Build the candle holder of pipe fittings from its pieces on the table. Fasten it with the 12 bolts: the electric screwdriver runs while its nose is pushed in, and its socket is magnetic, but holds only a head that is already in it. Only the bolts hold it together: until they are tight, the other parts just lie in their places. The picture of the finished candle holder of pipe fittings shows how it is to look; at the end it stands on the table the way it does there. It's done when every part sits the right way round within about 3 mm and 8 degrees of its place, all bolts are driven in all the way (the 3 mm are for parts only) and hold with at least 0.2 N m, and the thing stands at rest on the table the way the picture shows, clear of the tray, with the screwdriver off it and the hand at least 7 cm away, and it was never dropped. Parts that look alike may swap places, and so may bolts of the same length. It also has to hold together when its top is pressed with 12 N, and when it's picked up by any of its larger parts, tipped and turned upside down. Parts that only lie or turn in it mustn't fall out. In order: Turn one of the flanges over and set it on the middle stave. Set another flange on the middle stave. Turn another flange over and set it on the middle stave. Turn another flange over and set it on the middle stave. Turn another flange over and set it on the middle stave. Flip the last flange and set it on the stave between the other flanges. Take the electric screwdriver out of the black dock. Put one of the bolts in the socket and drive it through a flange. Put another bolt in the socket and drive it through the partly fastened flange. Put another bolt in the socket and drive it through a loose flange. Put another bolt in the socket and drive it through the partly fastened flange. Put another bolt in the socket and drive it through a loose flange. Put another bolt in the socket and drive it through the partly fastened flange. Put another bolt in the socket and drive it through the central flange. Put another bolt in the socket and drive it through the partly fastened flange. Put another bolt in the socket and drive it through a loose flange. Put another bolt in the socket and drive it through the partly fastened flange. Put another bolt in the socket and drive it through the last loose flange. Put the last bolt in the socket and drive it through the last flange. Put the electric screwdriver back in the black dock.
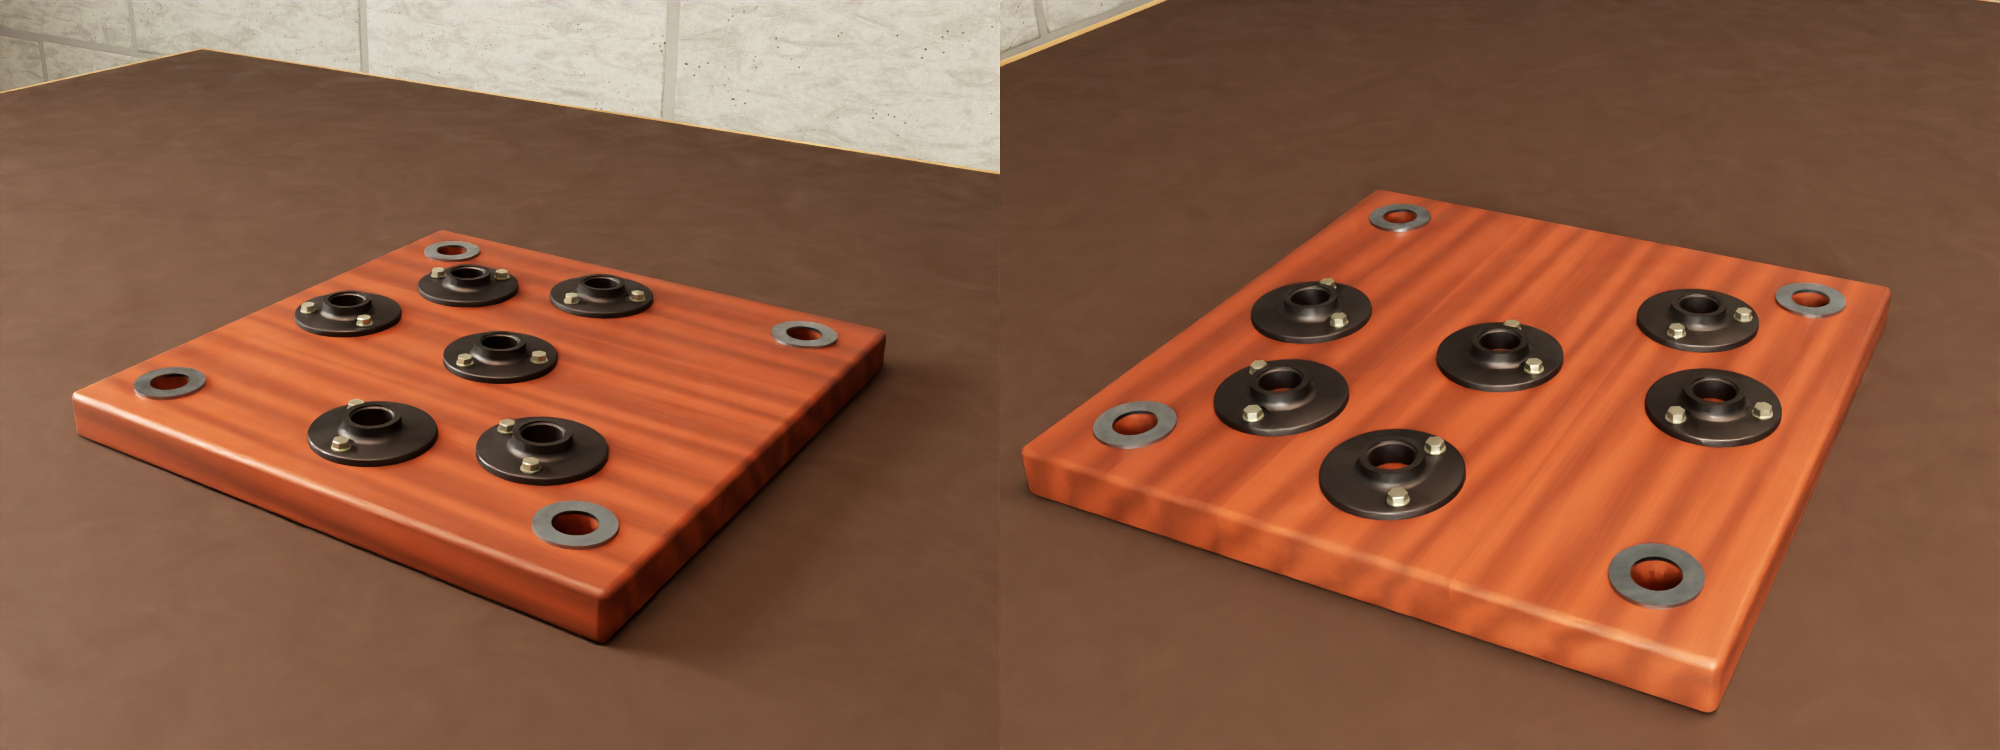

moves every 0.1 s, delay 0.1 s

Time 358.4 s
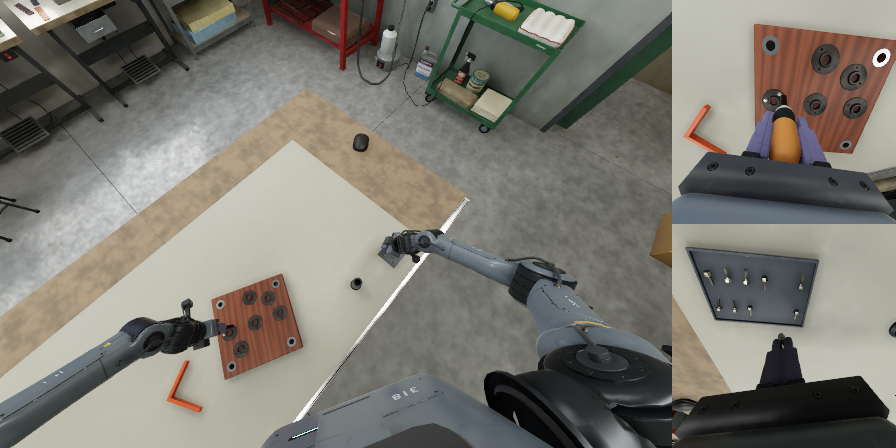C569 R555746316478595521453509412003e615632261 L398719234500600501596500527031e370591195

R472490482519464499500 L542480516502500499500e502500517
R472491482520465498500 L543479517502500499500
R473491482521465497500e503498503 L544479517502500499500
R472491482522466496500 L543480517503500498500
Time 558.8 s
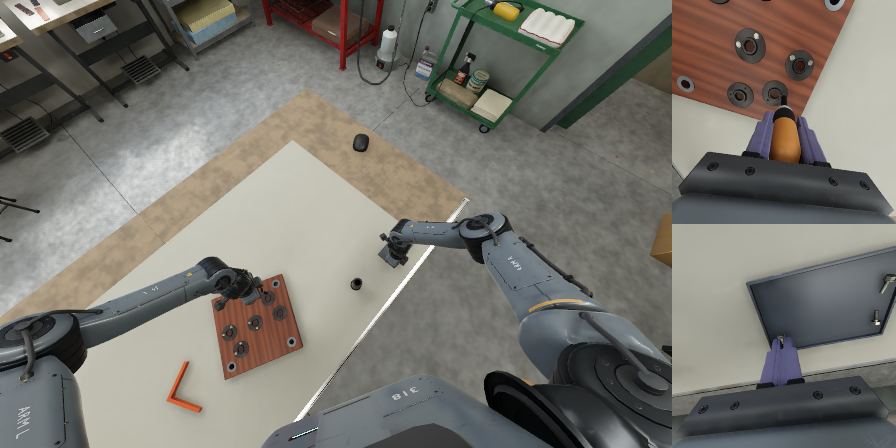C568 R569758299515598486569500572003e587625287 L428723267499600500450499587031e387600234

R500491500 L500505499
R501486501 L500505499
R501483501
R501483500 L500505499
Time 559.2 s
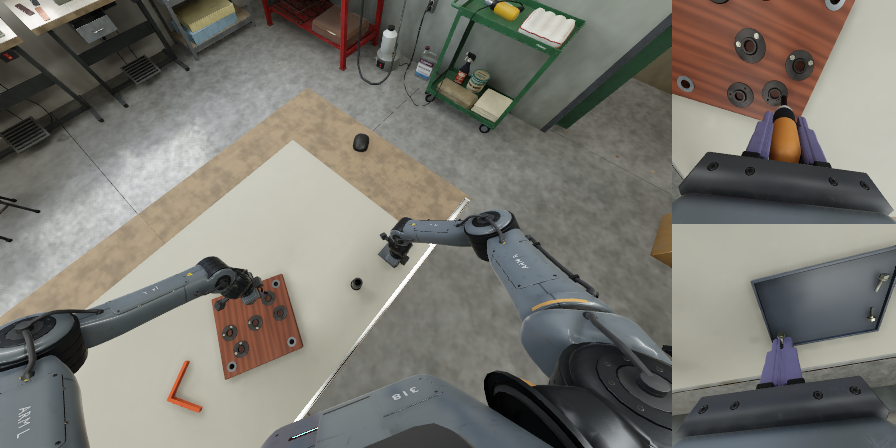C568 R568755299515598486569500572003e590622289 L428723267499600500450500587031e388601234

R501487499
R500491500 L500505499
hold
hold
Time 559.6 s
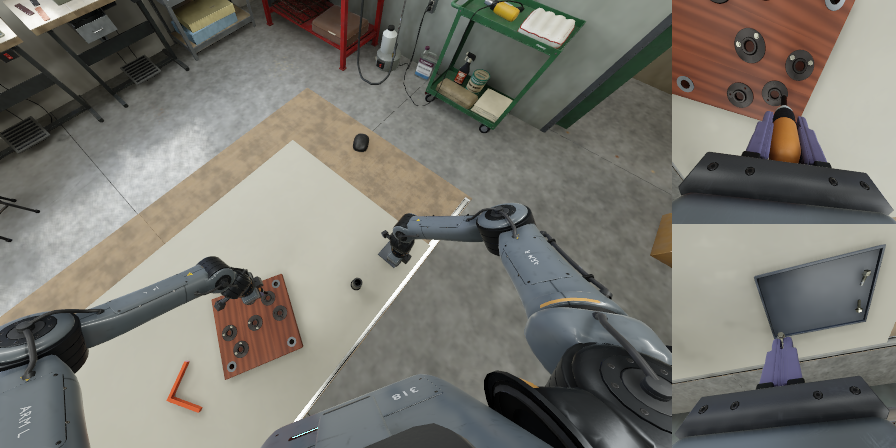C568 R568749300515598486569500572003e594618290 L428724267499600500450500587031e388601234

R501500499
hold
hold
hold
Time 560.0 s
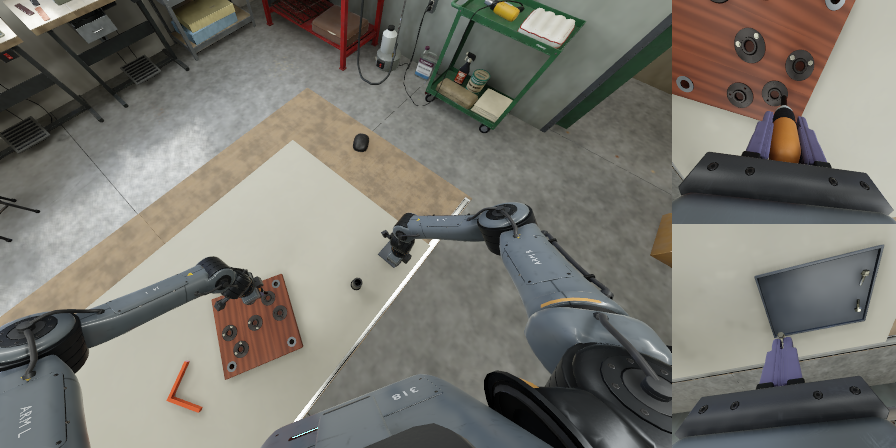C568 R568749299515598486569500572003e595618291 L427724267499600500450500587031e388601234

hold
hold
hold
hold
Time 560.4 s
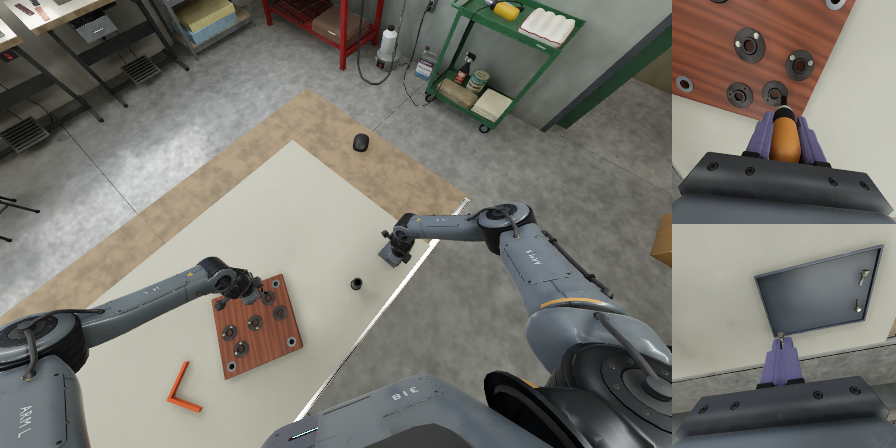C568 R568749299515598486569500572003e595618291 L427724267499600500450500587031e388601234

hold
hold
hold
hold
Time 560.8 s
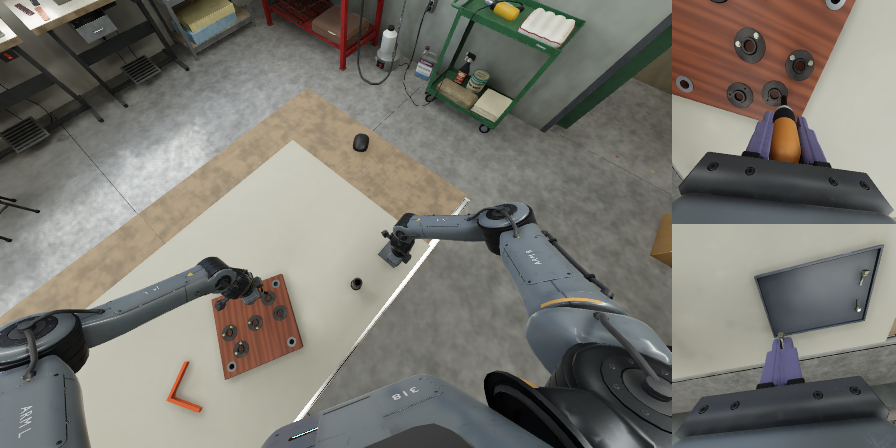C568 R568749300515598486569500572003e595618291 L427724267499600500450500587031e388601234

hold
hold
hold
hold
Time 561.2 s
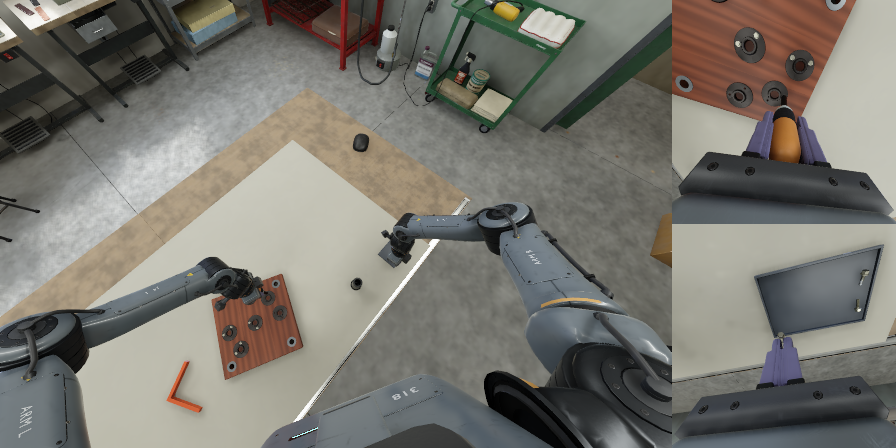C568 R568749299515598486569500572003e595618291 L427724267499600500449500586031e388601234

hold
hold
hold
hold
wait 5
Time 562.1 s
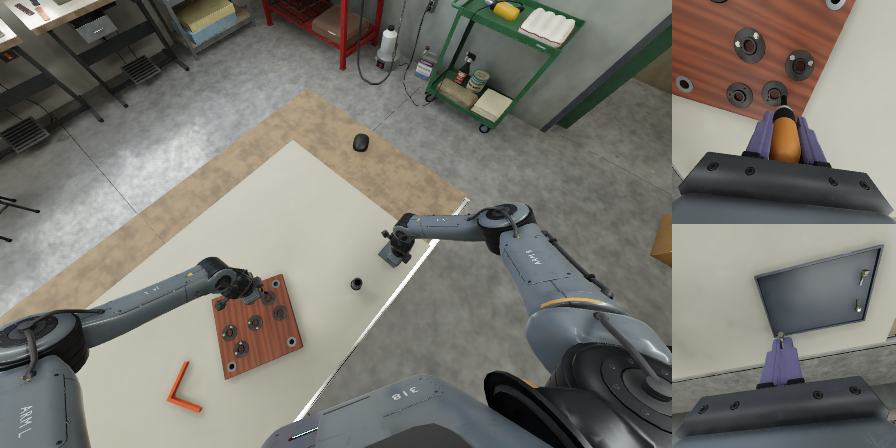C568 R568749300515598486569500572003e595618291 L427724267499600500450500587031e388601234

hold
hold
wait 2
R499500499
R495498498502500502500 L500500499
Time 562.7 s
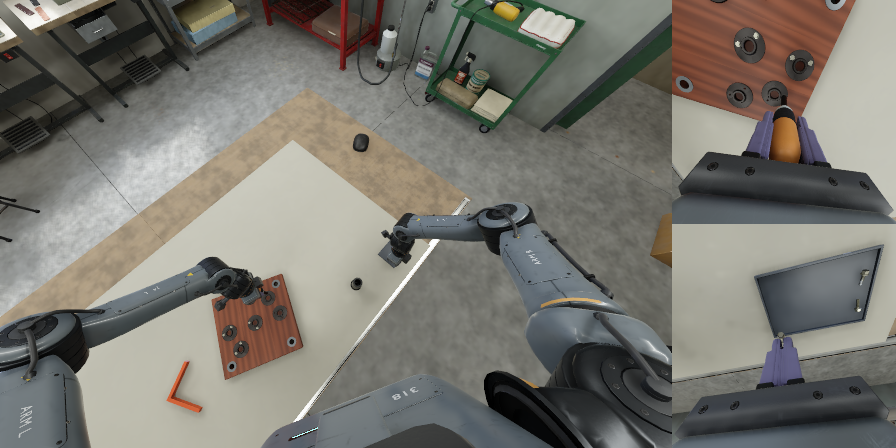C568 R568749299515598486569500572003e595618291 L427724267499600500450500587031e388601234

R488495496504500505500 L501496499
R479491494507499509500e519490500 L503491500
R469487492510498513500 L507484501
R460483490513498517500 L514478502501500499500e497488503
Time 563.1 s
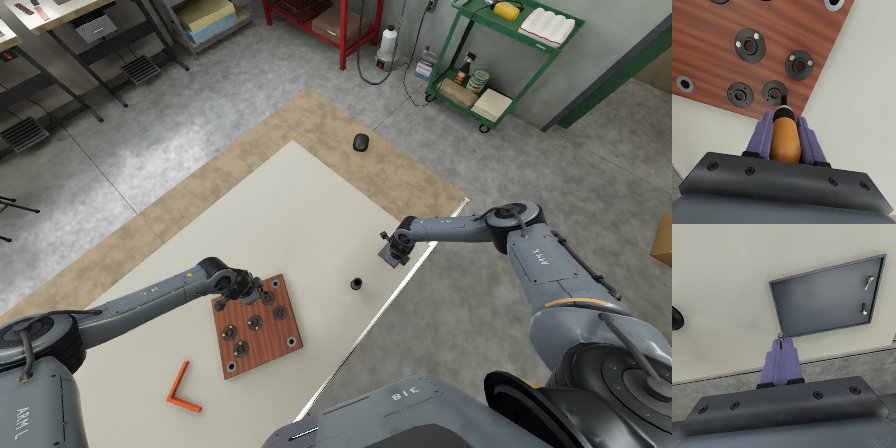C568 R563746298507599492569501573003e599616290 L428722267498600500450499587031e387600234

R454480488515498519500 L521475502502500499500
R453480487516498520500 L531473502502500498500
R453481487516498520500 L537472502503500498500
R454484486516498520500 L539472502504500499500
